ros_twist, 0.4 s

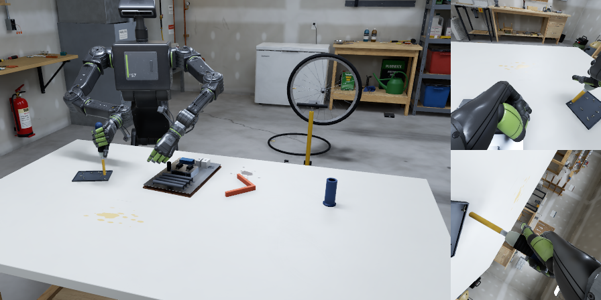R 643 -144 927, 43 -86 -26, 88 47 -8, 0, tips 65 97 77, 21 31 75, 5 28 63, -11 28 59, -27 38 70. L 638 96 857, -17 -62 -77, -98 15 10, 0, tips 21 -44 80, 17 -47 124, 6 -44 74, -10 -40 66, -22 -38 60. Base. Camera 2139 335 1476, -93 4 -36, 4 100 0

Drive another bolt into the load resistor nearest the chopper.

right_twist: {linear: {x: -0.010, y: -0.008, z: -0.034}, angular: {x: 0.00, y: 0.01, z: -0.22}}
right_gripper: {position: 0.000}
right_thumb: {thumb_x: 0.000, thumb_y: 0.000, thumb_z: 0.000}
right_index: {index_x: 0.000, index_y: 0.000, index_z: 0.000}
right_middle: {middle_x: 0.000, middle_y: 0.000, middle_z: 0.000}
right_ring: {ring_x: 0.000, ring_y: 0.000, ring_z: 0.000}
right_little: {little_x: 0.000, little_y: 0.000, little_z: 0.000}
left_twist: {linear: {x: 0.000, y: 0.000, z: 0.000}, angular: {x: 0.00, y: 0.00, z: 0.00}}
left_gripper: {position: 0.000}
left_thumb: {thumb_x: 0.000, thumb_y: 0.000, thumb_z: 0.000}
left_index: {index_x: 0.000, index_y: 0.000, index_z: 0.000}
left_middle: {middle_x: 0.000, middle_y: 0.000, middle_z: 0.000}
left_ring: {ring_x: 0.000, ring_y: 0.000, ring_z: 0.000}
left_little: {little_x: 0.000, little_y: 0.000, little_z: 0.000}
cmd_vel: {linear: {x: 0.000, y: 0.000}, angular: {z: 0.000}}
